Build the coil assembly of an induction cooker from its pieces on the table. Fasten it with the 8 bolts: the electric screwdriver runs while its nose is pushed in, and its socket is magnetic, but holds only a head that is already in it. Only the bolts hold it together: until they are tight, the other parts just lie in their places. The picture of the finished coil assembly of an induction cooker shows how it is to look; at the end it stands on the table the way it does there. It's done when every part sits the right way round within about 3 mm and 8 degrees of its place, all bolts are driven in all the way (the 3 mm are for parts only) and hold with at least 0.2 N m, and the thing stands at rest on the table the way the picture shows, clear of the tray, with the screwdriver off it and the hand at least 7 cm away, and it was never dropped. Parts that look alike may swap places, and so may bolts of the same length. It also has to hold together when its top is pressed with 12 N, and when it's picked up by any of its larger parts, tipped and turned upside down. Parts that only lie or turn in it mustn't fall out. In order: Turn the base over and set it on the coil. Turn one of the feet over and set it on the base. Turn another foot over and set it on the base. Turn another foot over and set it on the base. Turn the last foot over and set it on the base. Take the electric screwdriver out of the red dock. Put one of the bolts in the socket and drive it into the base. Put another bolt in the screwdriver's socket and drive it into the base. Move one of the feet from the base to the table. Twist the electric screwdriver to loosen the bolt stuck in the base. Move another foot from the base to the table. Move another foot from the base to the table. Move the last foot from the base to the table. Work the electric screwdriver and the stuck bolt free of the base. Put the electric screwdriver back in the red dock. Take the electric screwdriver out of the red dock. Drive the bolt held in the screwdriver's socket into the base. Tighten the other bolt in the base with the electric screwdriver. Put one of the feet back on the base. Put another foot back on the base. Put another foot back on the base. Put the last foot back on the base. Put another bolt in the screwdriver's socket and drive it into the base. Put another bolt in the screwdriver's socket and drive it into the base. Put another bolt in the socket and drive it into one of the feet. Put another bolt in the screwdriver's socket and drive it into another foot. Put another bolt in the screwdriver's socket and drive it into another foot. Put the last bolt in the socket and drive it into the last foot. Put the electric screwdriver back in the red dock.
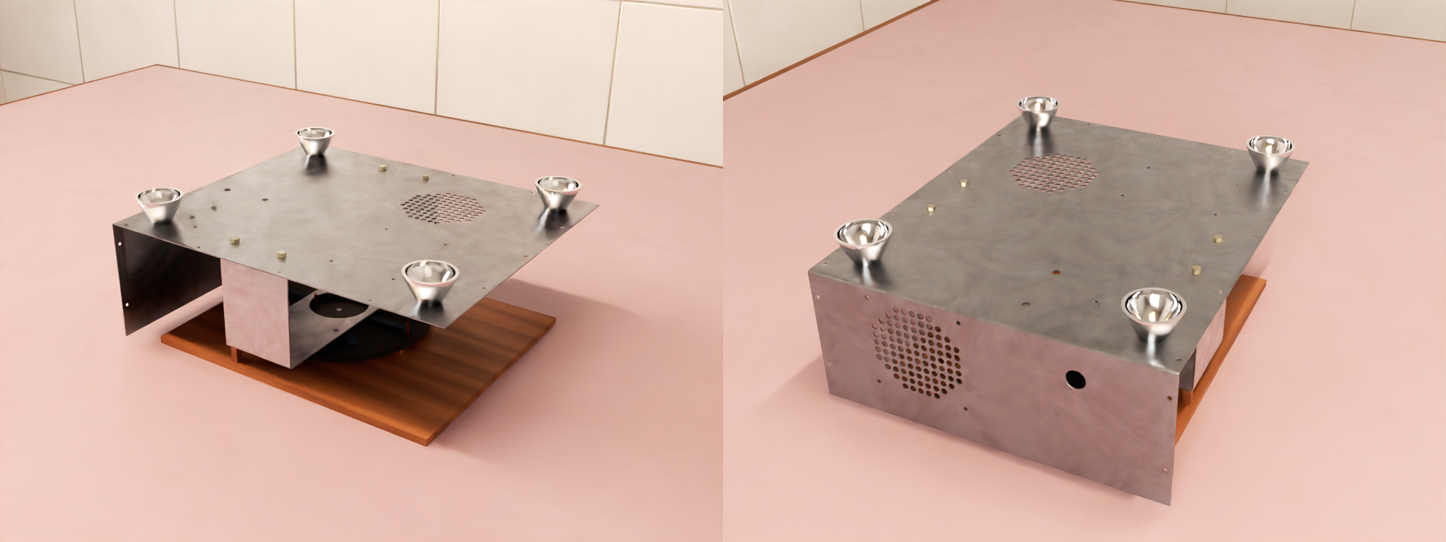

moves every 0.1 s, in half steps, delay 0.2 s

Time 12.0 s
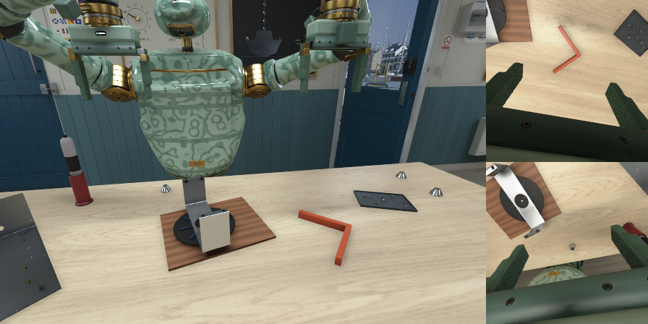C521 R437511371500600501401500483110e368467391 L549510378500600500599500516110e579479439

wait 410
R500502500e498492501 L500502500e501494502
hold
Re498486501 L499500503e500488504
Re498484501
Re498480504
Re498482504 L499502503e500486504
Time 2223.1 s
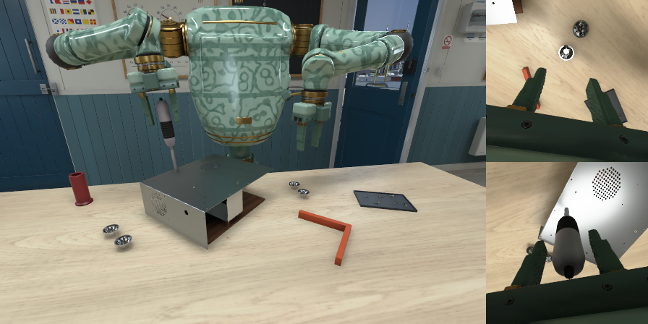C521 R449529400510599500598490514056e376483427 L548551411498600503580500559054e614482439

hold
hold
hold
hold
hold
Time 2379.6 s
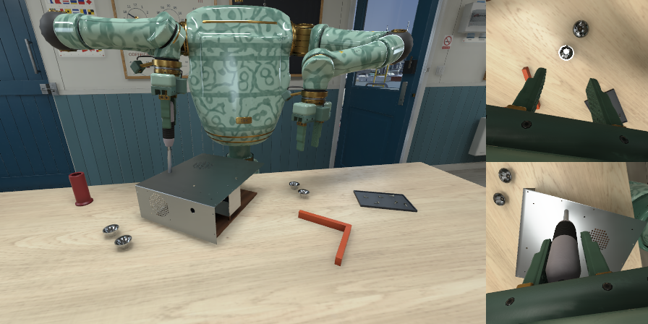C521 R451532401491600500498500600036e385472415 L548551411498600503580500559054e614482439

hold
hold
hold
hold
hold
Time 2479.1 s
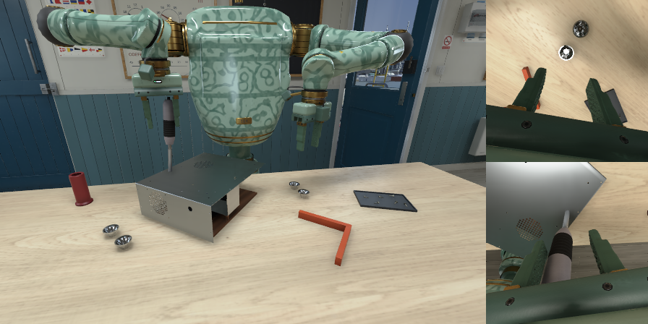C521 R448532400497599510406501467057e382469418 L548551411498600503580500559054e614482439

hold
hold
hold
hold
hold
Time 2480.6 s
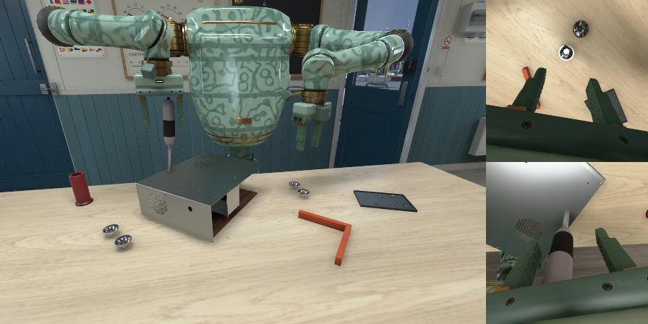C521 R449532401495600505406498466073e382469418 L548551411498600503580500559054e614482439

R501502518486500504500
R501500513489500502500
R503500510492500502500
R501500506
hold
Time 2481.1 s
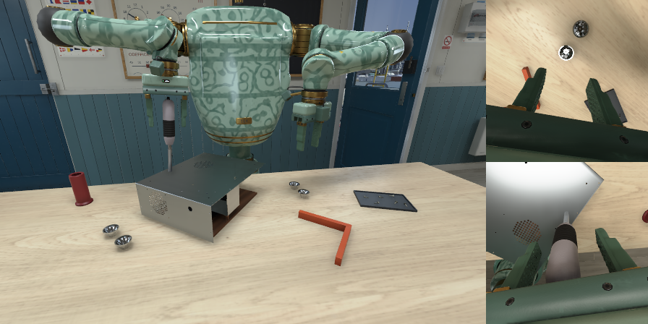C521 R449532405493600494406491467073e382469418 L548551411498600503580500559054e614482439

hold
hold
hold
hold
hold
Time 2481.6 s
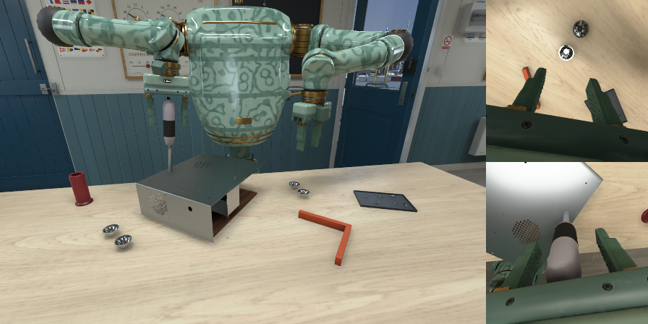C521 R449532405492600494406491467073e382469418 L548551411498600503580500559054e614482439

hold
hold
hold
hold
hold
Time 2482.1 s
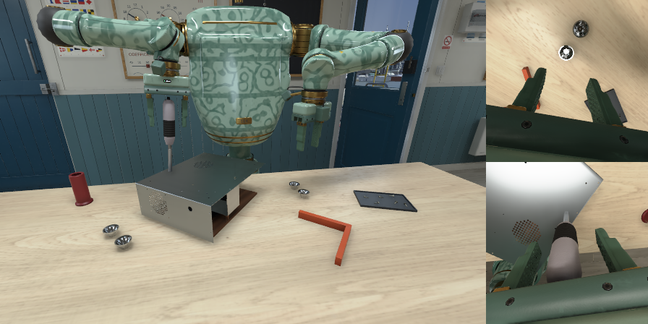C521 R449532405493600494406491467073e382469418 L548551411498600503580500559054e614482439

hold
hold
hold
hold
hold
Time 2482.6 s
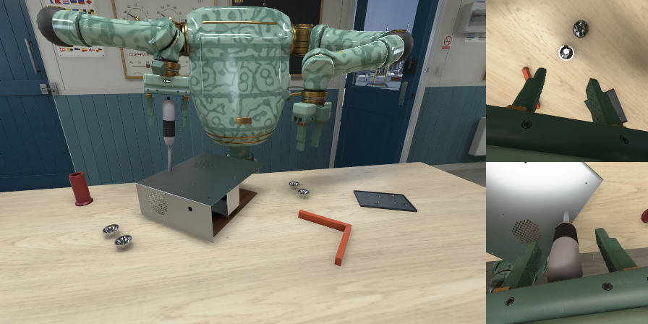C521 R449532405493600494406491467073e382469418 L548551411498600503580500559054e614482439

hold
hold
hold
hold
hold
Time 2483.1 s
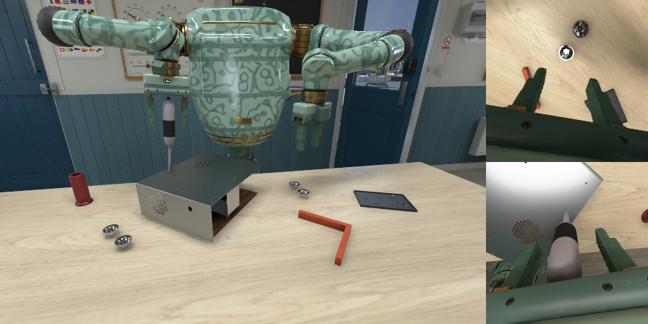C521 R449532405493600494406491467073e382469418 L548551411498600503580500559054e614482439

hold
hold
hold
hold
hold
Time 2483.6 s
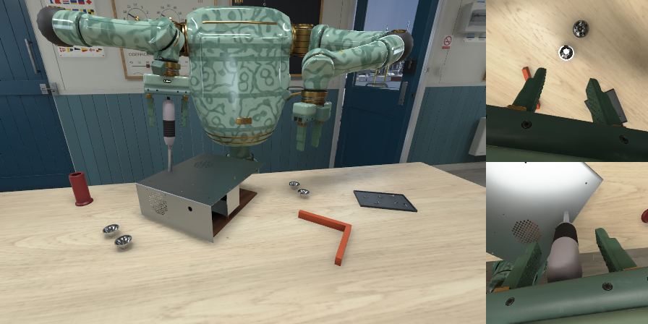C521 R449532405493600494406491467073e382469418 L548551411498600503580500559054e614482439

hold
hold
hold
hold
hold
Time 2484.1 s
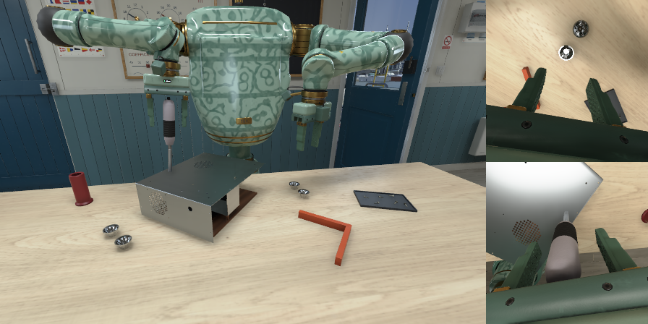C521 R449532405493600494406491467073e382469418 L548551411498600503580500559054e614482439

hold
hold
hold
hold
hold
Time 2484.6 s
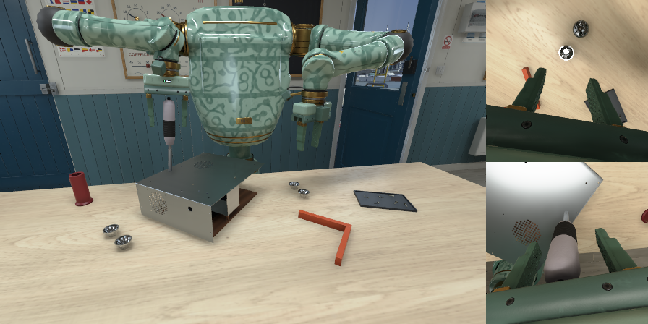C521 R449532405493600494406491467073e382469418 L548551411498600503580500559054e614482439

R500500500499500498494
R501500502497510499500
R501500502497524499500
R500500500499532498504
R500500500499534498500
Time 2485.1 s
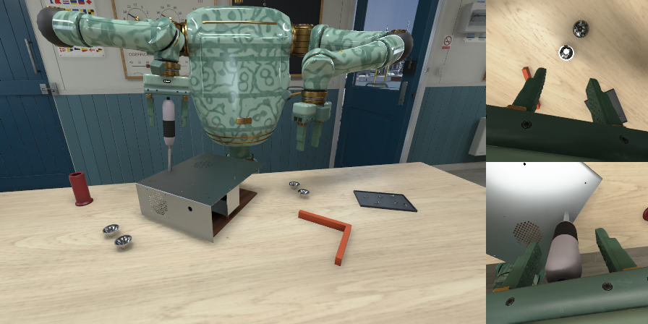C521 R449533405493599493404491475073e382470418 L548551411498600503580500559054e614482439

R500500500496536498500
R501498502496534498500
R501500502497534499500
R503500501497534499500
R503500501498534497500
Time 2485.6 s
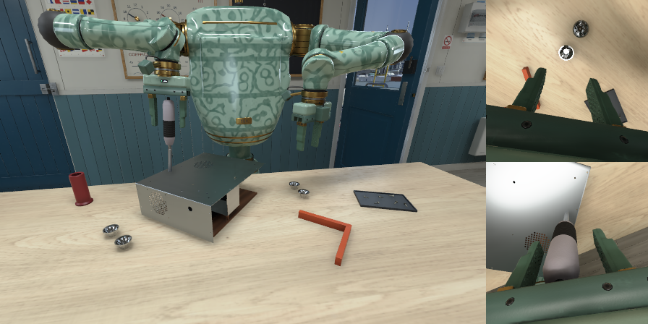C521 R450533405492599494401492512067e383471418 L548551411498600503580500559054e614482439

R500500500498534497500
R498498501497534499500
R501498502497534499500
R502500503496534498500
R499500503496534498500
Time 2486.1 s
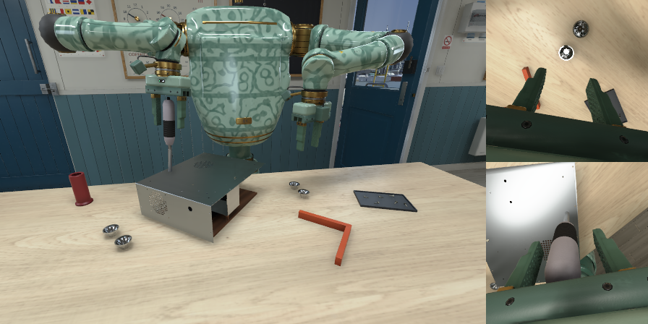C521 R450533405491599494409495541067e383473418 L548551411498600503580500559054e614482439

R498498501498534497500
R500500500498534497500
R498500501497534499500
R498498501497532499500
R501500502496532498500
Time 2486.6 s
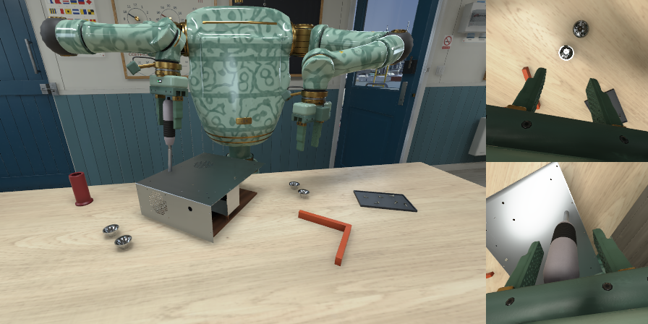C521 R450533405491599494430498571067e383475418 L548551411498600503580500559054e614482439

R499500503496534498500
R498500501498534497500
R500500500498534497500
R501500502497534499500
R503498501497534499500
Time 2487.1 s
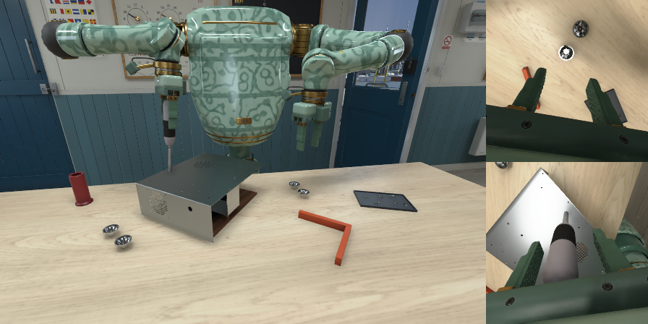C521 R450533405492600494457502590067e382477419 L548551411498600503580500559054e614482439

R500498500496534498500
R498500501496534498500
R500500500499524498500
R500498500500510500500
hold
